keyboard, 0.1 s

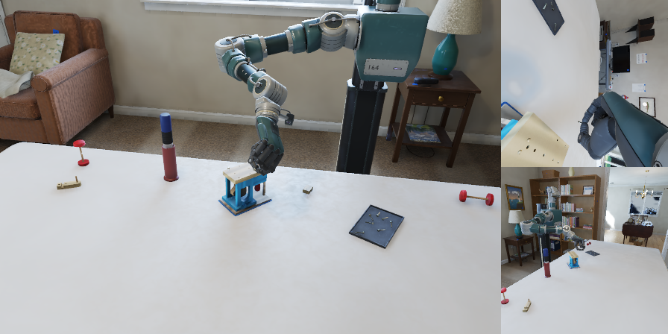R 17 528 861, -55 76 -35, 55 1 -84, 0, tips 17 40 107, 19 53 108, 7 43 70, -10 41 63, -21 39 57. Base. Camera 662, 1 51 86, 100 -1 0

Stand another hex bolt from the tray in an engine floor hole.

> a13 r2 w4 k1 e3 j2
